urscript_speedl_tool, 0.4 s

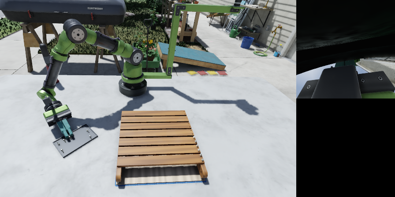R -303 530 445, 60 42 -68, 75 0 67, 6. Camera 551, 3 60 80, 100 -5 0

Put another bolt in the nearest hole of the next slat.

speedl(in_tool([-0.049, 0.016, 0.008, -0.01, 0.01, -0.01]), a=5)
rq_move(255)
